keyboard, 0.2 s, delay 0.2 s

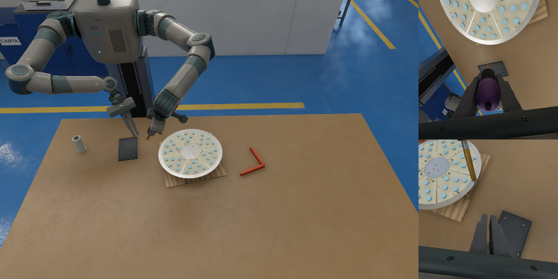R -363 999 951, 38 82 -42, -88 18 -45, 6. L -241 852 840, -35 86 37, -12 35 -93, 35. Base. Camera 1109, 0 74 67, 100 0 0

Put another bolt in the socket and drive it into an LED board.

R> a11 f7 w2 i7 e12 l2 z2 L> d26 s10 k4 l4 x35
